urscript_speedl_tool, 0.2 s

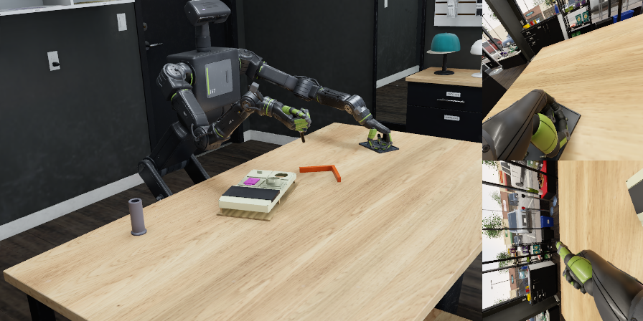R 212 440 1762, 98 -22 -3, 13 67 -73, 0, tips 66 95 80, 22 44 79, 5 41 78, -11 40 78, -30 51 79. L 531 733 2172, -2 96 -27, -97 4 22, 0, tips 18 -39 106, 19 -52 107, 7 -44 67, -10 -41 60, -21 -40 54. Base. Camera 731, -2 32 95, 100 6 0

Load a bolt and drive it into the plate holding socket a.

speedl(in_tool([-0.001, 0.001, 0.002, 0.00, 0.00, 0.00]), a=5) # right
rq_move(255) # right
set_thumb([0.000, 0.000, 0.000]) # right
set_index([0.000, 0.000, 0.000]) # right
set_middle([0.000, 0.000, 0.000]) # right
set_ring([0.000, 0.000, 0.000]) # right
set_little([0.000, 0.000, 0.000]) # right
speedl(in_tool([0.009, -0.005, -0.030, 0.00, 0.00, 0.00]), a=5) # left
rq_move(255) # left
set_thumb([0.000, 0.000, 0.000]) # left
set_index([0.000, 0.000, 0.000]) # left
set_middle([0.000, 0.000, 0.000]) # left
set_ring([0.000, 0.000, 0.000]) # left
set_little([0.000, 0.000, 0.000]) # left
set_base([0.000, 0.000, 0.00])
